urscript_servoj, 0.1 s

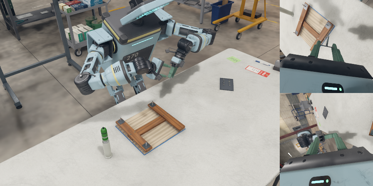R joints 103 50 -66 113 -61 55 -124, 460 -68 332, 0 86 -51, 0 -51 -86, 50. L joints 103 38 -74 123 91 -71 -76, 398 32 226, -1 -52 -85, -36 80 -49, 37. Torso joints 418. Base. Camera 1375 -924 1122, -65 47 -60, 61 79 -4
servoj([1.7973, 0.8751, -1.1466, 1.9779, -1.0730, 0.9598, -2.1725]) # right
rq_move(140) # right
servoj([1.8037, 0.6691, -1.2928, 2.1524, 1.5812, -1.2396, -1.3306]) # left
rq_move(169) # left
set_torso([0.418])
set_base([0.000, 0.000, 0.0000])

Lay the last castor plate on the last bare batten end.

servoj([1.7984, 0.8763, -1.1452, 1.9782, -1.0726, 0.9606, -2.1728]) # right
servoj([1.7857, 0.6866, -1.2599, 2.1120, 1.6248, -1.1482, -1.1077]) # left
rq_move(192) # left
set_base([0.000, 0.000, 0.0001])
